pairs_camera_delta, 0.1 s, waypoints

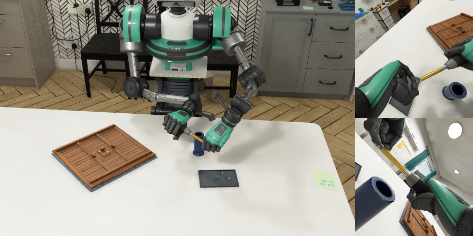R -32 88 1618, -51 86 -4, -23 -18 -96, 0, tips 36 65 102, 20 37 70, 6 35 70, -9 29 69, -21 28 68. L 121 115 1541, -13 62 77, 69 -50 53, 0, tips 18 -39 106, 19 -51 108, 7 -45 64, -10 -43 57, -22 -41 52. Base. Camera 1027, 0 -85 -53

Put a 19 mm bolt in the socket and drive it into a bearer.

R: position x=+0 y=-2 z=+0 rotation rx=+0.0 ry=+0.4 rz=+0.1 thumb thumb_x=-3 thumb_y=+6 thumb_z=-4 index index_x=+0 index_y=+8 index_z=-17 middle middle_x=+0 middle_y=+9 middle_z=-19 ring ring_x=-2 ring_y=+12 ring_z=-23 little little_x=-2 little_y=+12 little_z=-24 | L: position x=+0 y=+0 z=+0 rotation rx=-0.1 ry=+0.2 rz=+0.1 thumb thumb_x=+0 thumb_y=-2 thumb_z=-1 index index_x=+1 index_y=+5 index_z=-3 middle middle_x=+0 middle_y=+0 middle_z=+0 ring ring_x=+0 ring_y=+1 ring_z=+0 little little_x=+1 little_y=+1 little_z=+0 | base forward=+0 left=+0 turn_left=+0.0
